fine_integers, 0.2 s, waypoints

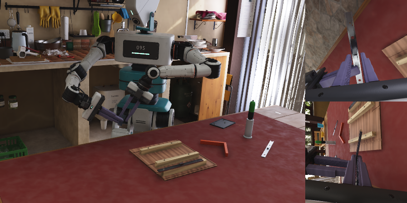R 530 -3 152, -32 80 -50, 19 -47 -86, 3. L 488 7 157, 19 -46 -87, -7 88 -48, 26. Base. Camera 1939 392 702, -94 -16 -29, -19 98 5
53030,-263,15186,-20688,-4020,2320,334,48799,656,15658,-1774,28780,-7226,2552,0,0,0

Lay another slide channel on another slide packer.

53024,-261,15204,-20683,-4017,2327,0,48790,661,15678,-1778,28778,-7223,0,-1,6,2
